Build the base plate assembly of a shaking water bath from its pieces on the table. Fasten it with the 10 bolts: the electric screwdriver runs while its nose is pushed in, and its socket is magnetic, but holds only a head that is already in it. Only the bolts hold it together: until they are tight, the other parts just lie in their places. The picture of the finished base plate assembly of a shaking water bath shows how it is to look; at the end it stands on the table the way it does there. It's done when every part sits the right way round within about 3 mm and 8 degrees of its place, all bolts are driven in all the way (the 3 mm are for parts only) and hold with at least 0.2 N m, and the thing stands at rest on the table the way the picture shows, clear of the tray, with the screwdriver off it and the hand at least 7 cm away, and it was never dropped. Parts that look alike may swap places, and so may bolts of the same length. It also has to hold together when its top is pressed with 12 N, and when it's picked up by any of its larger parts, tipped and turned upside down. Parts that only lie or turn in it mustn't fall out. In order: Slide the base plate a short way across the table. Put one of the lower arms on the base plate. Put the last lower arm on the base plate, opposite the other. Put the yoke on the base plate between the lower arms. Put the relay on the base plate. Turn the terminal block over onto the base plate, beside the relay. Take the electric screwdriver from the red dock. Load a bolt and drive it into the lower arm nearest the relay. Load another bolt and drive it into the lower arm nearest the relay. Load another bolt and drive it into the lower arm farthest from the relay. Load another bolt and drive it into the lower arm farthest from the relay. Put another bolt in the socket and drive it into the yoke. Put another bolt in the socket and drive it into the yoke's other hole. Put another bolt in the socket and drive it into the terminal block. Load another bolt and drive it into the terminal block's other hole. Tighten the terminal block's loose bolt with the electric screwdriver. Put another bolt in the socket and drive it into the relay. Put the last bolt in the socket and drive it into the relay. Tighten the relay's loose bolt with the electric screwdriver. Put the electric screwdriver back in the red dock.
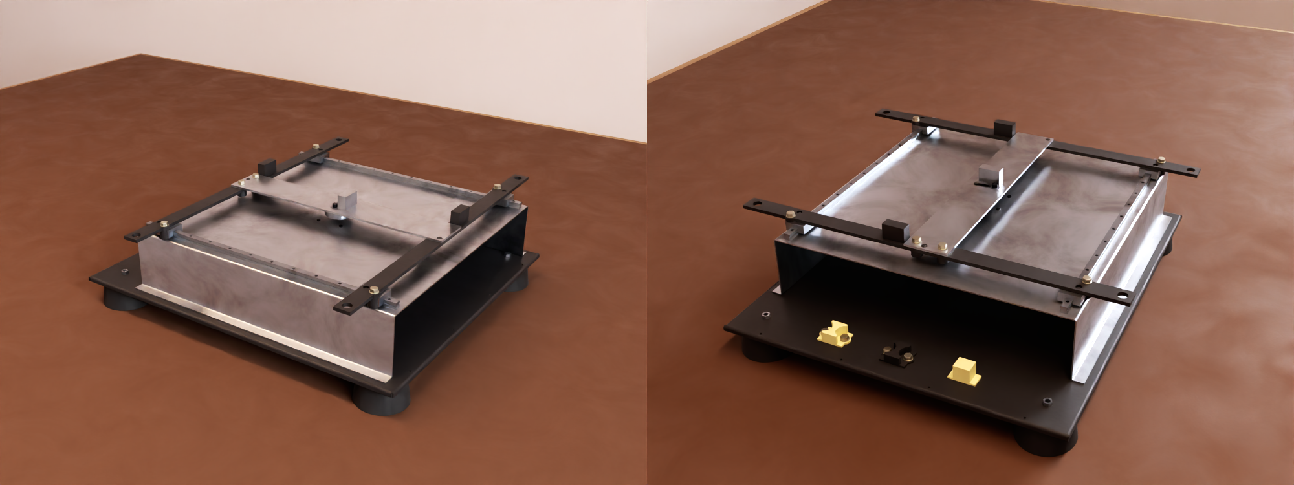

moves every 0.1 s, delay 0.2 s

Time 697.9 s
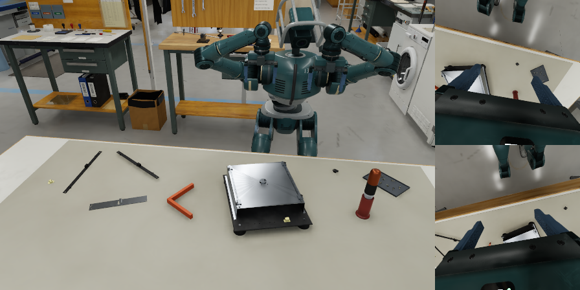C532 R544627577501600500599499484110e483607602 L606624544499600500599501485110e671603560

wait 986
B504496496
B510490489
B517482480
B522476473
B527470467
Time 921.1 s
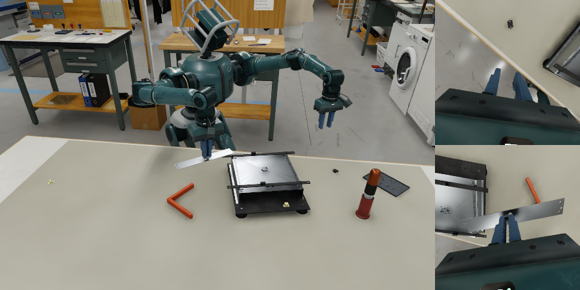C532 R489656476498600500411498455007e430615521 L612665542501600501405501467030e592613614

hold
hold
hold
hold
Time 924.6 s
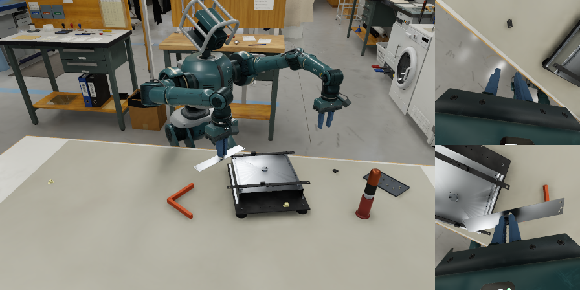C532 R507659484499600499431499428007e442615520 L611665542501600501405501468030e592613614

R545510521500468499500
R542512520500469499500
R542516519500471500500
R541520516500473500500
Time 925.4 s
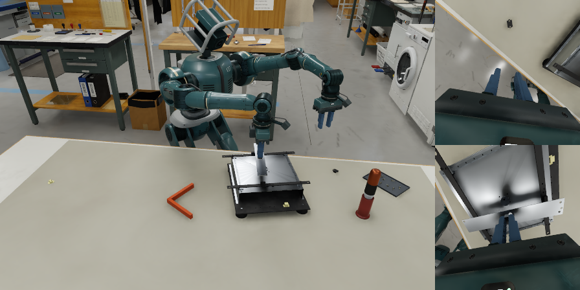C532 R541673499500600499502499400007e470622523 L611665542501600501405501467030e592613614

R505514502
R501507501
hold
hold
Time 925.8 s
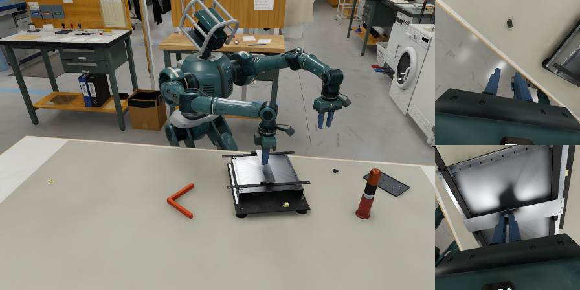C532 R544680500500600499507499400007e472626523 L611665542501600501405501468030e592613614

hold
hold
hold
hold
R500500500
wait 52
R500501500e500497500
R500504500
R501506501
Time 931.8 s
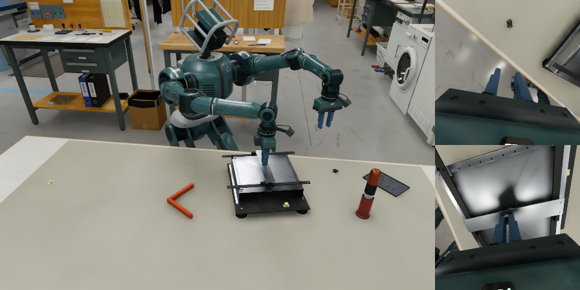C532 R543680500500600499507499400007e472625523 L611665542501600501405501468030e592613614

R501507500
R500504500
R499503500
hold
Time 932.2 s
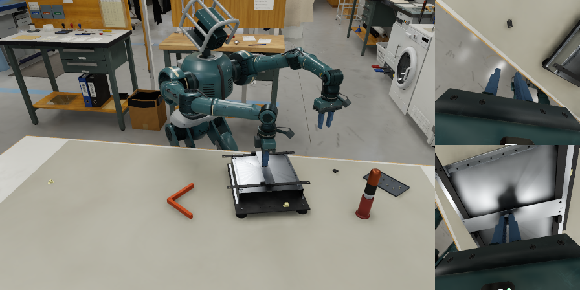C532 R544682500500600499507499400007e472626523 L611665542501600501405501468030e592613614

R500501499
R500500498
hold
hold
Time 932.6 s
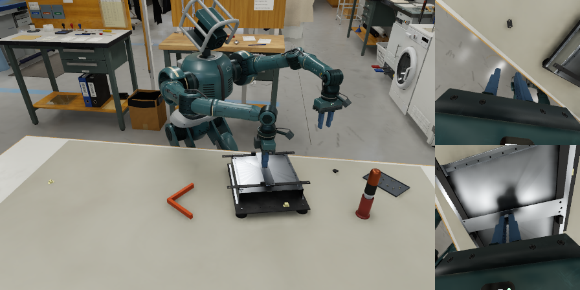C532 R544683499500600499507499400007e472626523 L611665542501600501405501467030e592613614

hold
R500500501
hold
R500500502
hold
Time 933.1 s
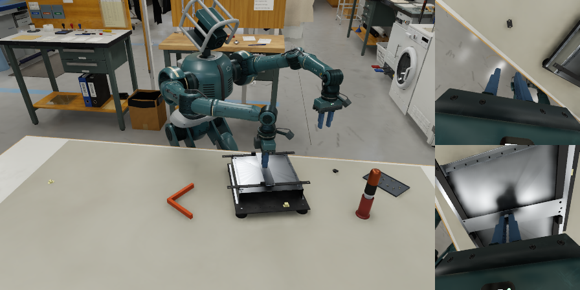C532 R544683499500600498507498400007e472626523 L611665542501600501405501467030e592613614

hold
R500501499
R501501499
R501502499500499500500
